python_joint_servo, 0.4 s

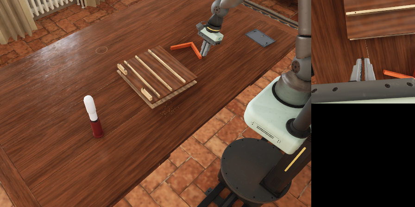R joints 33 29 42 122 -8 33 -72, 464 77 126, 2 26 -97, 99 -12 -1, 6. Torso joints 488. Base. Camera -113 934 963, 47 -43 -77, -68 -73 0
arm.servo_j([0.568, 0.504, 0.733, 2.131, -0.132, 0.581, -1.250])
arm.gripper.move(0.006)
torso.move(0.488)
base.move(0.000, 0.000, 0.000)

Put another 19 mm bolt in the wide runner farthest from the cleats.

arm.servo_j([0.579, 0.637, 0.897, 2.143, 0.004, 0.412, -1.286])
arm.gripper.move(0.000)
